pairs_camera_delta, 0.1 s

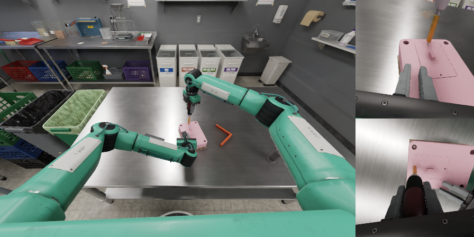R 77 -57 755, -1 70 71, 50 62 -61, 30. L 49 106 770, 0 -37 93, 100 0 0, 14. Base. Camera 709, 0 -70 -72

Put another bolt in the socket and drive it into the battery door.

R: position x=+0 y=+1 z=+1 rotation rx=+0.2 ry=+0.0 rz=+0.0 grip=-20 | L: position x=+0 y=+0 z=+0
